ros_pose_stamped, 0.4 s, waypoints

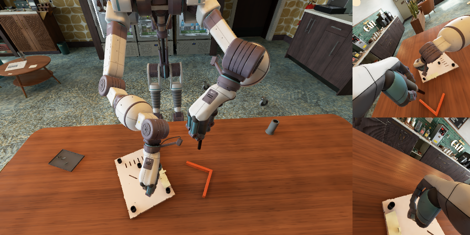R 814 -50 823, 1 0 -100, 93 -37 1, 0, tips 24 51 132, 28 68 135, 9 56 79. L 751 142 1083, -1 9 -100, -52 85 8, 19, tips 22 -38 152, 33 -80 154, 9 -75 155. Base. Camera 1112 38 1487, -73 3 -68, 5 100 -2
right_pose: {position: {x: 0.8142, y: -0.0504, z: 0.8227}, orientation: {x: 0.828, y: 0.561, z: 0.005, w: 0.002}}
right_gripper: {position: 0.0000}
right_thumb: {thumb_x: 0.0241, thumb_y: 0.0506, thumb_z: 0.1324}
right_index: {index_x: 0.0275, index_y: 0.0679, index_z: 0.1347}
right_middle: {middle_x: 0.0089, middle_y: 0.0558, middle_z: 0.0785}
left_pose: {position: {x: 0.7506, y: 0.1423, z: 1.0828}, orientation: {x: -0.272, y: 0.961, z: 0.045, w: 0.005}}
left_gripper: {position: 0.0189}
left_thumb: {thumb_x: 0.0215, thumb_y: -0.0383, thumb_z: 0.1522}
left_index: {index_x: 0.0335, index_y: -0.0802, index_z: 0.1543}
left_middle: {middle_x: 0.0089, middle_y: -0.0749, middle_z: 0.1547}
base: {forward: 0.0000, left: 0.0000, turn_left: 0.000}

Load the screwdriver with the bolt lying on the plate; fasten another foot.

right_pose: {position: {x: 0.7883, y: -0.1153, z: 0.8415}, orientation: {x: 0.745, y: 0.667, z: 0.003, w: -0.002}}
right_thumb: {thumb_x: 0.0243, thumb_y: 0.0546, thumb_z: 0.1304}
right_index: {index_x: 0.0285, index_y: 0.0629, index_z: 0.1318}
right_middle: {middle_x: 0.0089, middle_y: 0.0558, middle_z: 0.0792}
left_pose: {position: {x: 0.7512, y: 0.0462, z: 1.0841}, orientation: {x: -0.212, y: 0.976, z: 0.045, w: 0.008}}
left_gripper: {position: 0.0035}
left_thumb: {thumb_x: 0.0253, thumb_y: -0.0683, thumb_z: 0.1412}
left_index: {index_x: 0.0305, index_y: -0.0563, index_z: 0.1453}
left_middle: {middle_x: 0.0087, middle_y: -0.0660, middle_z: 0.1515}
base: {forward: -0.0001, left: 0.0000, turn_left: 0.000}
